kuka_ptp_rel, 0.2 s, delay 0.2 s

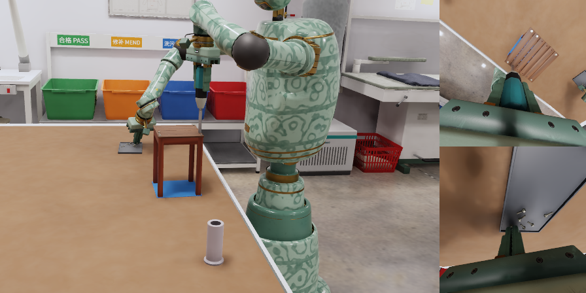R joints 92 33 -134 80 -136 72 -65, 532 -364 19, 18 -47 -87, 93 36 1, 2. L joints 104 49 -75 128 -120 129 62, 360 188 348, 0 0 -100, 46 -89 0, 34. Torso joints 330. Base. Camera 620 1620 588, -21 -94 -28, -98 21 5

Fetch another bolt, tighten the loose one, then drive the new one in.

R: PTP_REL {A1 1.19, A2 0.28, A3 -0.17, A4 1.40, A5 0.00, A6 0.90, A7 -0.05}
R: GRIP(0.2)
L: PTP_REL {A1 0.12, A2 -0.02, A3 -0.02, A4 -0.14, A5 0.03, A6 0.05, A7 -0.13}
L: GRIP(0.0)
